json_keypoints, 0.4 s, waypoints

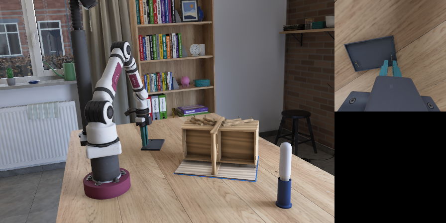R 211 343 33, 1 -1 -100, -64 -77 0, 12. Camera -18 -1036 523, 24 94 -23, 96 -26 -6
{"arm": {"points": [209.4, 344.6, 152.6, 220.8, 355.7, 32.6, 200.6, 331.1, 32.6]}}

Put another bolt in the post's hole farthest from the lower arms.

{"arm": {"points": [206.7, 341.1, 141.6, 216.8, 352.6, 21.6, 196.7, 328.7, 21.7]}}
